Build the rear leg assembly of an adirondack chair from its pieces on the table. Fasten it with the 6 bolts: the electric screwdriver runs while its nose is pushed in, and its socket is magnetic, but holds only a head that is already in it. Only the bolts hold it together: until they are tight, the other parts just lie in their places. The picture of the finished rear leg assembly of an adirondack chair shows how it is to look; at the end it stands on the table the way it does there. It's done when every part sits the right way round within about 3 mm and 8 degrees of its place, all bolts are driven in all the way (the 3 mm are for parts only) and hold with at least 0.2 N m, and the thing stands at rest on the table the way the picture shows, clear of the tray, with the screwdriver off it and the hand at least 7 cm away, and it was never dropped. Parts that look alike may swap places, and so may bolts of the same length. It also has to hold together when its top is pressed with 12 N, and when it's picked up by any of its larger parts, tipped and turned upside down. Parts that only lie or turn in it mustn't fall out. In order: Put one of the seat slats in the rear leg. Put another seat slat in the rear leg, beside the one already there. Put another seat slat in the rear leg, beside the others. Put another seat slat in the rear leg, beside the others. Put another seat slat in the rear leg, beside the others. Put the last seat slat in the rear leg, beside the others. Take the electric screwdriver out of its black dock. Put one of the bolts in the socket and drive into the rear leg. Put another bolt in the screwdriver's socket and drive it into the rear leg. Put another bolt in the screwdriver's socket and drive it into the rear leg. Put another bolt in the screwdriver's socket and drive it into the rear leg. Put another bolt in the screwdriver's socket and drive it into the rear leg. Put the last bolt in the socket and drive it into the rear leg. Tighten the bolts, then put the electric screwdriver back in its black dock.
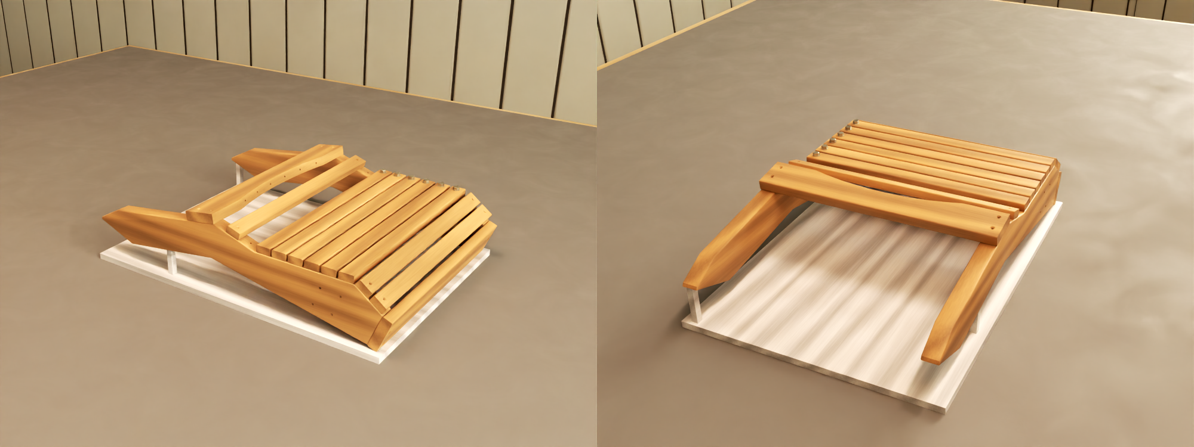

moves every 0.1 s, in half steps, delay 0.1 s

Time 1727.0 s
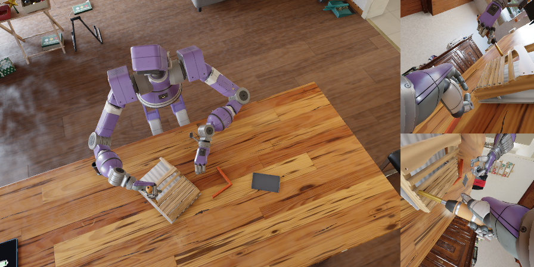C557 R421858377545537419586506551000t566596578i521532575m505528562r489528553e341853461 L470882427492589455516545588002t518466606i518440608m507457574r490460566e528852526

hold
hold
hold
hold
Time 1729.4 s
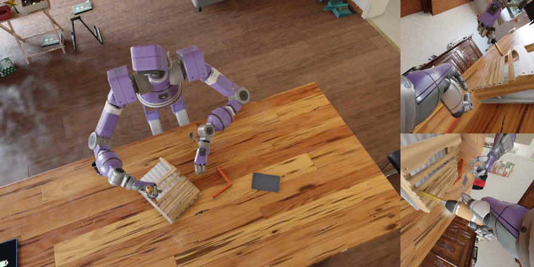C557 R421858377545537419586506551000t566596578i521532575m505528562r489528553e341853461 L470882427492589455516545588002t518466606i518440608m507457574r490460566e528852526

hold
hold
hold
hold
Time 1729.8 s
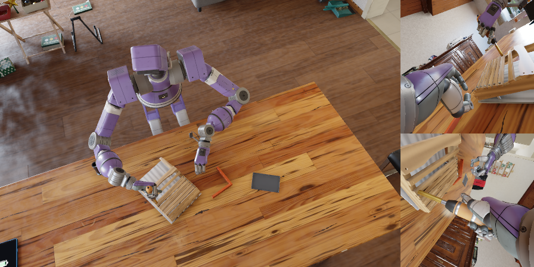C557 R421858377545537419586506551000t566596578i521532575m505528562r489528553e341853461 L470882427492589455516545588002t518466606i518440608m507457574r490460566e528852526

hold
hold
hold
hold
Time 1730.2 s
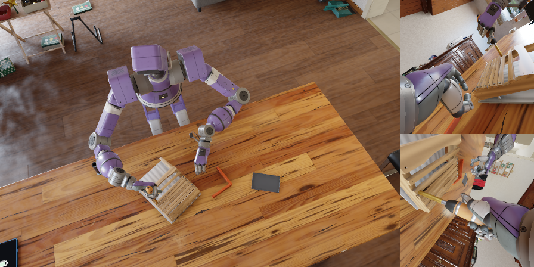C557 R421858377545537419586506551000t566596578i521532575m505528562r489528552e341853462 L470882427492589455516545588002t518466606i518440608m507457574r490460566e528852526

hold
hold
hold
hold
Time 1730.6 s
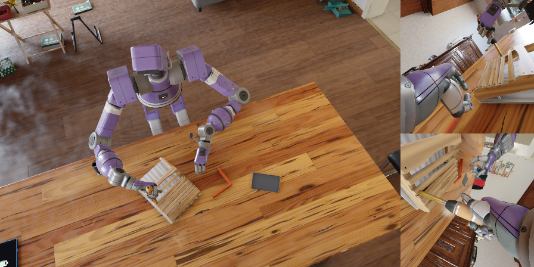C557 R421858377545537419586506551000t566596578i521532575m505528562r489528552e341853462 L470882427492589455516545588002t518466606i518440608m507457574r490460566e528852526

hold
hold
hold
hold
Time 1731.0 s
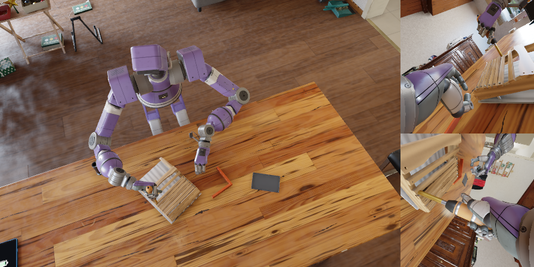C557 R421858377545537419586506551000t566596578i521532575m505528562r489528552e341853462 L470882427492589455516545588002t518466606i518440608m507457574r490460566e528852526

hold
hold
hold
hold
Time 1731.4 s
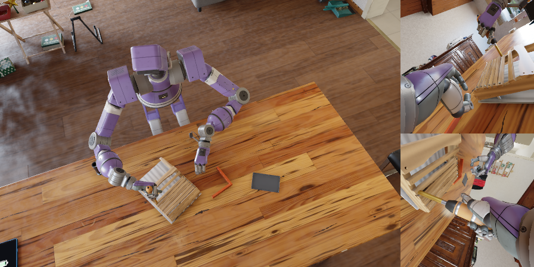C557 R421858377545537419586506551000t566596578i521532575m505528562r489528552e341853462 L470882427492589455516545588002t518466606i518440608m507457574r490460566e528852526

hold
hold
hold
hold
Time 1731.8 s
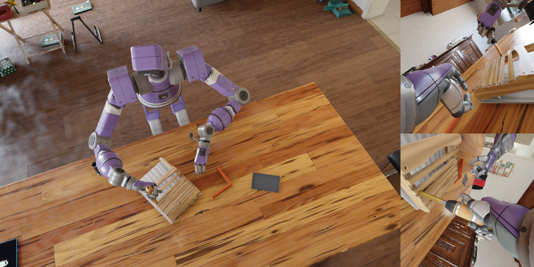C557 R421858377545537419586506551000t566596578i521532575m505528562r489528552e341853462 L470882427492589455516545588002t518466606i518440608m507457574r490460566e528852526

hold
hold
hold
hold
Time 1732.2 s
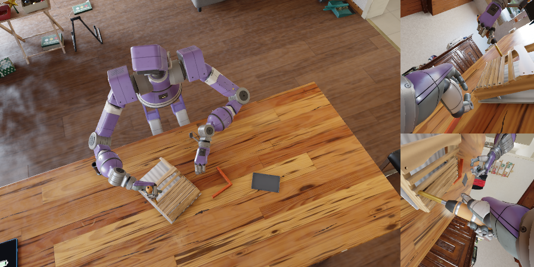C557 R421858377545537419586506551000t566596578i521532575m505528562r489528552e341853462 L470882427492589455516545588002t518466606i518440608m507457574r490460566e528852526

hold
hold
hold
hold
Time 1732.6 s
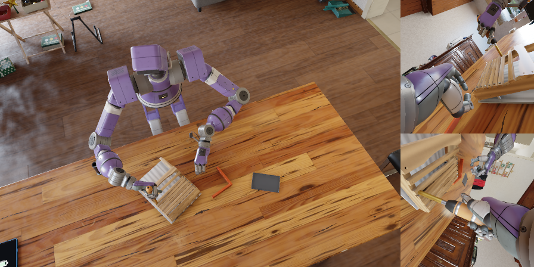C557 R421858377545537419586506551000t566596578i521532575m505528562r489528552e341853462 L470882427492589455516545588002t518466606i518440608m507457574r490460566e528852526

hold
hold
hold
hold
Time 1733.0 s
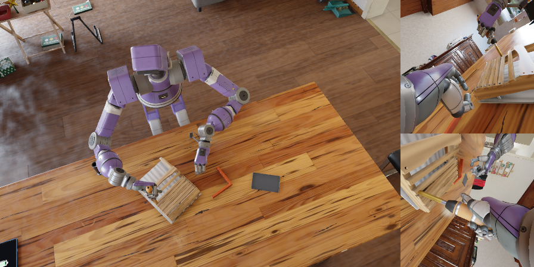C557 R421858377545537419586506551000t566596578i521532575m505528562r489528552e341853462 L470882427492589455516545588002t518466606i518440608m507457574r490460566e528852526

hold
hold
hold
hold
